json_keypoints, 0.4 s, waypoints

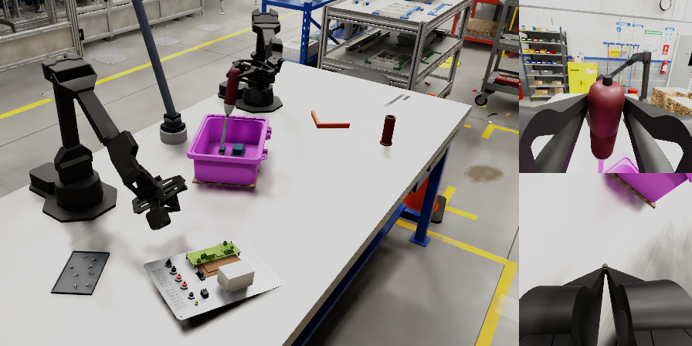R 383 -397 69, 10 61 -79, 66 55 50, 2. L 340 -85 343, -9 -99 4, -100 9 -2, 35. Camera 1161 -1195 852, -47 72 -52, 83 56 3
{"right": {"points": [371.7, -470.2, 163.9, 376.0, -403.4, 63.6, 390.5, -391.4, 74.6]}, "left": {"points": [350.6, 34.1, 338.5, 312.3, -82.8, 343.0, 367.0, -87.8, 344.0]}}

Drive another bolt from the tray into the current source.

{"right": {"points": [363.4, -400.6, 160.4, 358.8, -313.1, 77.8, 377.5, -308.9, 83.6]}, "left": {"points": [366.4, -18.4, 295.4, 332.7, -134.3, 314.0, 377.4, -138.6, 314.0]}}
